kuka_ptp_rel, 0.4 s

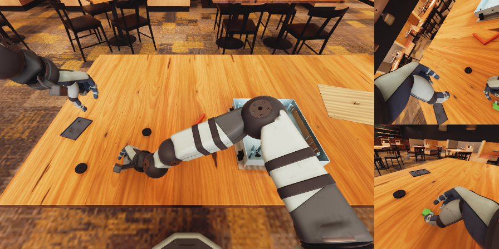R joints 101 -6 63 102 20 36 8, 398 238 38, -16 69 -71, 97 23 -1, 20, tips 12 17 104, 13 62 105, 5 36 63, -8 34 55. L joints 159 56 50 112 65 -17 -48, 471 270 264, 0 -1 -100, -97 25 0, 24, tips 13 -14 104, 13 -65 105, 6 -37 62, -8 -34 55. Torso joints 602. Base. Head 0 50. Camera 131 2 571, 64 0 -77, 0 -100 0

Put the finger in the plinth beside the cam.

R: PTP_REL {A1 -1.03, A2 0.24, A3 0.13, A4 -0.29, A5 -0.22, A6 0.28, A7 -1.11}
L: PTP_REL {A1 -1.09, A2 0.42, A3 1.63, A4 -0.23, A5 1.05, A6 0.29, A7 -0.34}
